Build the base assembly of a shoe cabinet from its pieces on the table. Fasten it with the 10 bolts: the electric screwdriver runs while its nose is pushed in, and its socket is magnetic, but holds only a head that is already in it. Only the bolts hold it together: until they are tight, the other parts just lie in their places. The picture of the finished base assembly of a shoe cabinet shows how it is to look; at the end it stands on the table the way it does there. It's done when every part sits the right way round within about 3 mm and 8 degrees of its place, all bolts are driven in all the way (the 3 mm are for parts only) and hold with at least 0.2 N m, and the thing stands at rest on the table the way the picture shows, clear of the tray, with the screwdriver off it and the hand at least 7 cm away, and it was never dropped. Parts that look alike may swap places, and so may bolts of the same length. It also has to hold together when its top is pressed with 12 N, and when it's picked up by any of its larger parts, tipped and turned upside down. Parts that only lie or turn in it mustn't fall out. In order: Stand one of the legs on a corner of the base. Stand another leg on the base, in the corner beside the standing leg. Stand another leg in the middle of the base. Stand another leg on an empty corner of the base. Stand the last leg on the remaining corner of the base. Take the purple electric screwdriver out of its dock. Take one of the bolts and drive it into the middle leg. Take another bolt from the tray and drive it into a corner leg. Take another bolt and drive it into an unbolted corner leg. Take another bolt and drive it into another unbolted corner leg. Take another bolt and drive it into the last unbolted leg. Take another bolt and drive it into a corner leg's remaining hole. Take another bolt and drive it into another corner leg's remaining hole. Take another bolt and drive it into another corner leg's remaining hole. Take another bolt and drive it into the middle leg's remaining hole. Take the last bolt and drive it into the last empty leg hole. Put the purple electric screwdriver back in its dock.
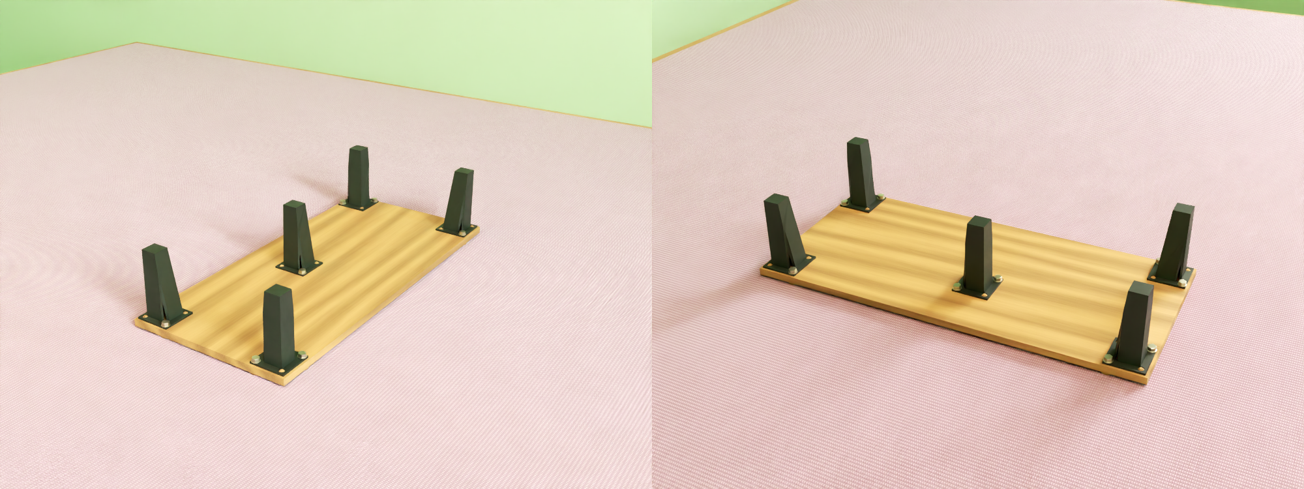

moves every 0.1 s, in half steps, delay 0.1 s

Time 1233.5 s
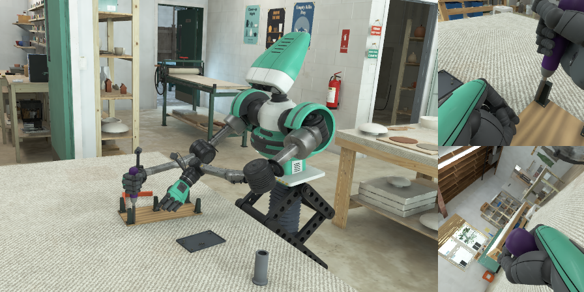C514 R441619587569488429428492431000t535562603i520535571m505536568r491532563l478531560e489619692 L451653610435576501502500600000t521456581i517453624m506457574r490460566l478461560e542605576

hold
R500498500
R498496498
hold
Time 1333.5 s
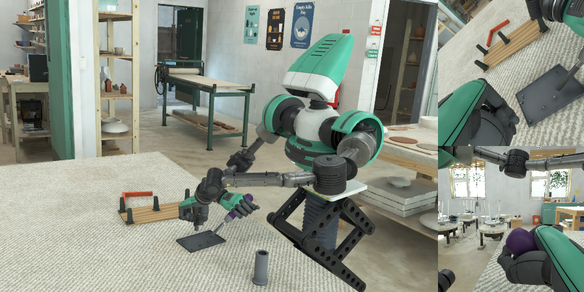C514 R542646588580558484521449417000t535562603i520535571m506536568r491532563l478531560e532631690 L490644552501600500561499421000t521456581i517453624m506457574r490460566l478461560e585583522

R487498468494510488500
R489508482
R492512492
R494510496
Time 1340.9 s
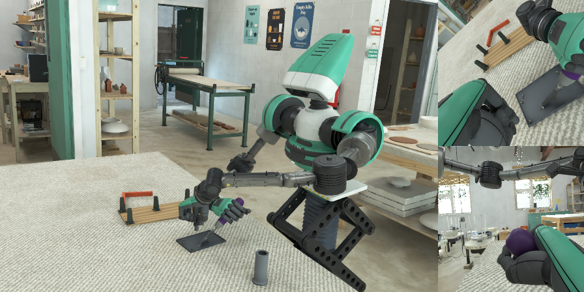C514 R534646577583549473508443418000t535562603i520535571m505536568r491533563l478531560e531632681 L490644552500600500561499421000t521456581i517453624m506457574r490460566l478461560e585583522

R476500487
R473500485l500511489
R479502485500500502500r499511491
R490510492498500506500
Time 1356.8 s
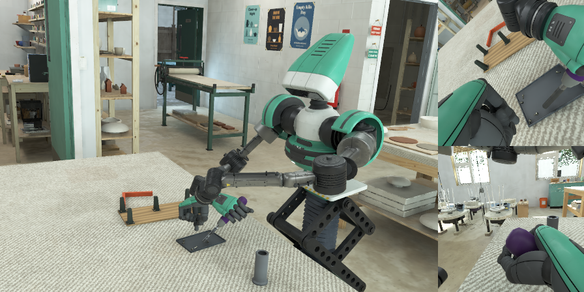C514 R536645580577564503531467411000t535563603i519535571m505536568r491533563l478532560e523624675 L490644551501600500561499421000t521456581i517453624m506457574r490460566l478461560e585583522

R492514496
R494508498i502510484
hold
hold
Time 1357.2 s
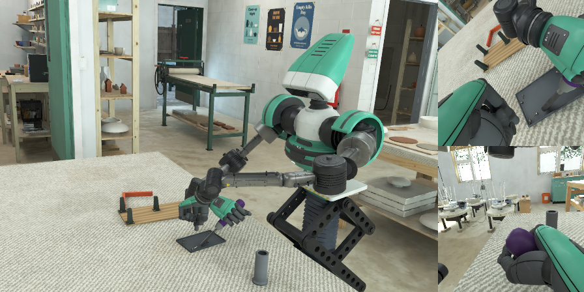C514 R534648579576564505533469411000t535563603i519535571m505536568r491533563l478532560e522624672 L490644552500600500561499421000t521456581i517453624m506457574r490460566l478461560e585583522

Rr499511491
R498500500500500500500
hold
R500498500
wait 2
Rr499512492
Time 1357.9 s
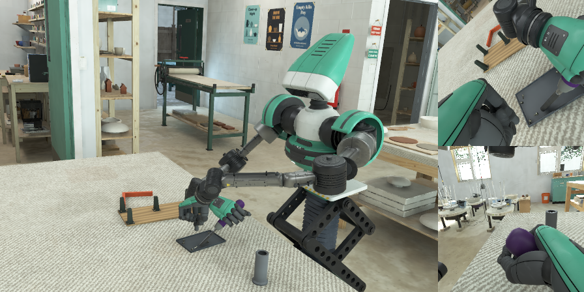C514 R534648579576565505533469411000t535563603i519535571m505536568r491532563l478532560e522624672 L490644552501600500561499421000t521456581i517453624m506457574r490460566l478461560e585583522

hold
hold
hold
hold
hold
hold
Ri502510483
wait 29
Ri503510484
hold
hold
hold
hold
hold
Ri502510483
hold
Rl499510489
hold
hold
hold
R502494500500502500500
R502492498500504500500i501510484
R500490498
R498492498
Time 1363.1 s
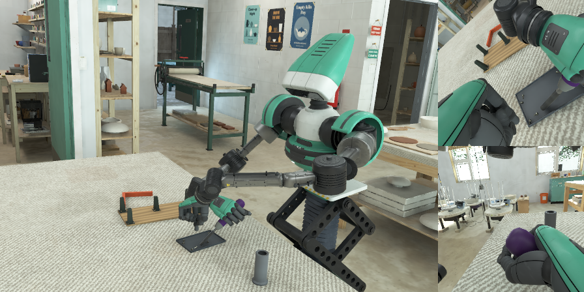C514 R534647579576564504531469410000t536562603i520535571m505536568r491533563l478531560e522624673 L490644552501600500561499421000t521456581i517453624m506457574r490460566l478461560e585583522

R496494498
R496496496
R494498496
R494498496
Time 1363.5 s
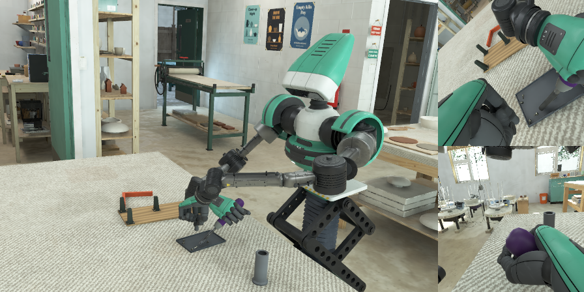C514 R533647578577564504531468410000t535563603i519535571m505536568r491533563l478531560e522624672 L490644552501600500561499421000t521456581i517453624m506457574r490460566l478461560e585583522

R496500496l500511489
R496502496
R496502498
R494502496
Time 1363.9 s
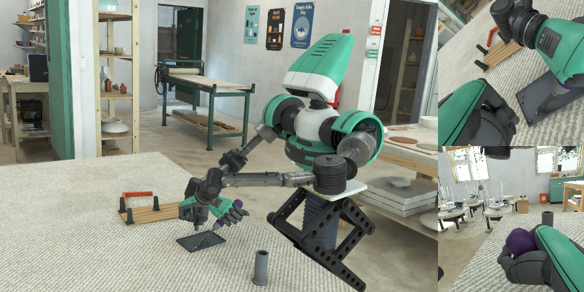C514 R532648578577564504531468410000t535563603i519535571m505536568r491533563l478532560e522623671 L490644552501600500561499421000t521456581i517453624m506457574r490460566l478461560e585583522

R492502494
R492504494498500504500i502510483
R494510496496500506500
R498514498494500510500
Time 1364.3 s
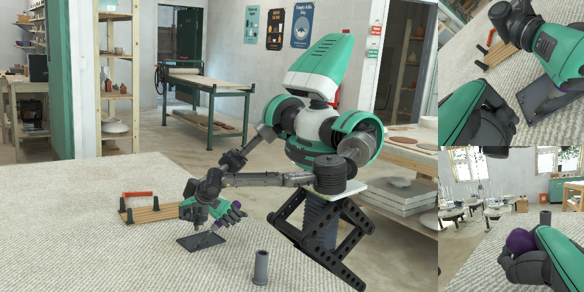C514 R531649577576565504532468411000t535562603i520535571m505536568r491533563l478532560e522623669 L490644552501600500561499421000t521456581i517453624m506457574r490460566l478461560e585583522

R502518502494500512500e498500510
R504520504494500512500
R504518504494500512500
R504514502494500508500
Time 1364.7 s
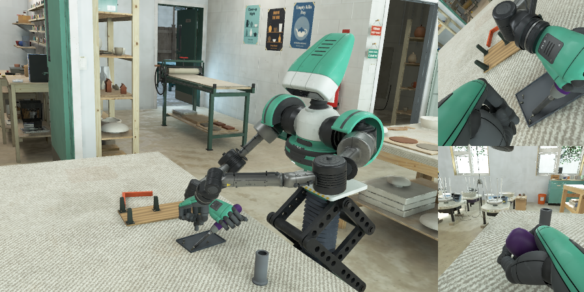C514 R531653577570571501534467412000t535562603i520535571m505536568r491533563l478532560e522623671 L490644552500600500561499421000t521456581i517453624m506457574r490460566l478461560e585583522

hold
R498500500
R496500498
hold
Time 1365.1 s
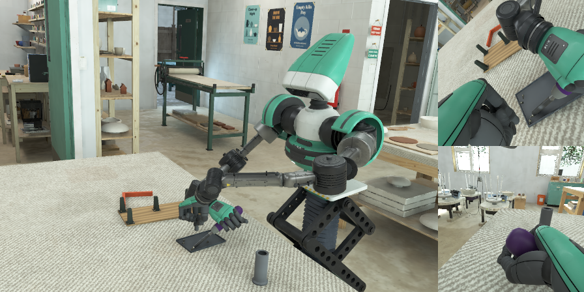C514 R531654576568573499535466413000t535562603i520535571m505536568r491533563l478532560e522624672 L490644552501600500561499421000t521456581i517453624m506457574r490460566l478461560e585583522

hold
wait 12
R500498502504498502500
R496500508512492510500
R492502510518486513500
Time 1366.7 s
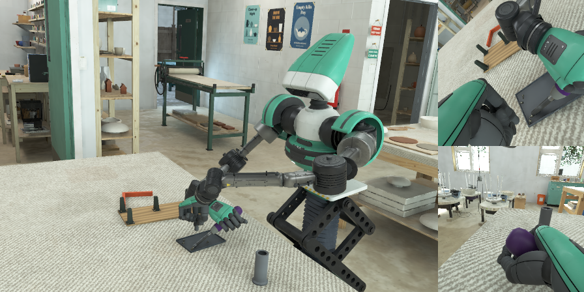C514 R530655577567574501537468413000t535562603i520535571m505536568r491533563l478532560e521623671 L490644552501600500561499421000t521456581i517453624m506457574r490460566l478461560e585583522

R494500506514490510500
R498498500504498504500
R502498494488508494500
R506496488476516487500
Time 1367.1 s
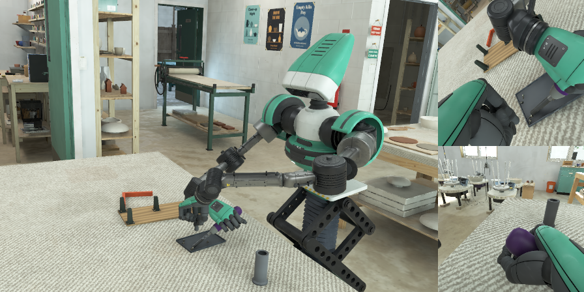C514 R529655578563577510542476413000t535562603i520535571m505536568r491533563l478532560e520621670 L490644551501600500561499421000t521456581i517453624m506457574r490460566l478461560e585583522

R507496484471520485500
R507496484474518487500i503510484
R506498490484510491500
R502498498496502498500
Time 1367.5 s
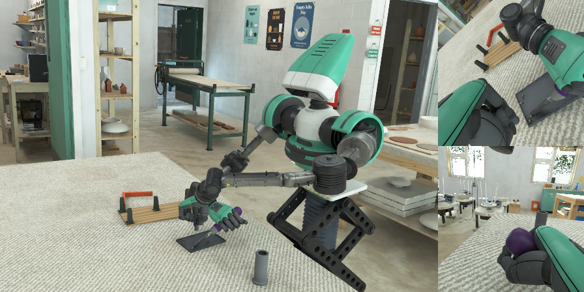C514 R531654574570571489530458414000t536562603i520535571m505536568r491533563l478532560e525626673 L490644552501600500561499421000t521456581i517453624m506457574r490460566l478461560e585583522

R500500506512492506500
R498502512520486511500l499510489
R500502512516490509500i502510484r498511492
R508500512
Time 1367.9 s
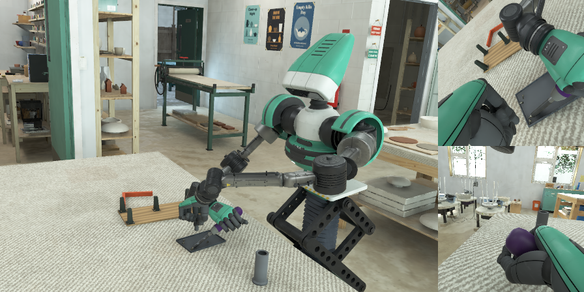C514 R531655576567574497535465413000t536562603i520535571m506536568r491533563l478531560e523624672 L490644552501600500561499421000t521456581i517453624m506457574r490460566l478461560e585583522

R521496515498500508500e497502528
R531494519492500514500
R529492519490500514500
R523492515492500512500
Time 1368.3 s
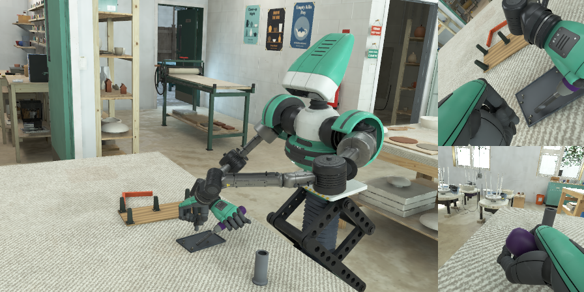C514 R534655578563577497537466414000t536562603i520535571m505536568r490532563l478531560e523625677 L490644552501600500561499421000t521456581i517453624m506457574r490460566l478461560e585583522

R512494508
Ri501510484
hold
hold
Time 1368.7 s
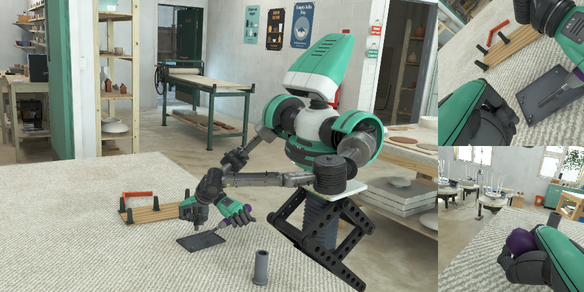C514 R537654580559580494539465415000t536562603i520535571m505536568r490532563l478531560e524626681 L490644552501600500561499421000t521456581i517453624m506457574r490460566l478461560e585583522

Rr499512492l500511489
hold
hold
hold
hold
hold
hold
Rm501509488
hold
Rr499511492
Ri502510483
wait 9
Rr499511491
hold
hold
hold
hold
hold
Rr499512492
hold
hold
hold
hold
Rm501509489l499510488
hold
hold
hold
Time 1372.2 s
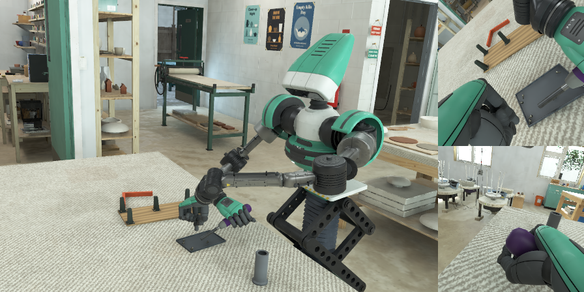C514 R537654580559580494539465415000t536562603i520535571m505536568r491533563l478531560e524626681 L490644552501600500561499421000t521456581i517453624m506457574r490460566l478461560e585583522

hold
Ri502510484
Rl500511489
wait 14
Rm500509489
hold
hold
hold
hold
hold
hold
Rm501509489
hold
hold
hold
hold
hold
Rr498511492
hold
hold
hold
hold
hold
hold
hold
hold
hold
Rr499512492
hold
hold
hold
hold
hold
hold
hold
hold
hold
hold
Rr499511491
hold
Ri501510483
hold
hold
hold
Rr499512492
hold
Ri502510483
hold
hold
hold
hold
hold
hold
R496490500502498498500
R492482498506498490500
R486466496513498480500
R480460497517498471500
